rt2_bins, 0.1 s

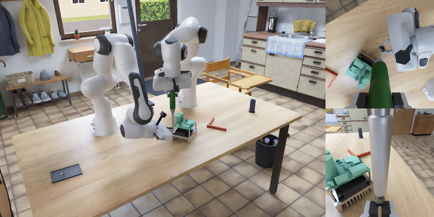R 515 -145 142, 17 96 -22, 98 -18 0, 4. L 519 -133 349, 0 0 -100, -42 -91 0, 30. Camera 1549 -870 845, -76 50 -41, 56 83 -3

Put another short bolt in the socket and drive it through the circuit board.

0 128 128 128 128 128 128 241 128 128 128 128 128 128 254
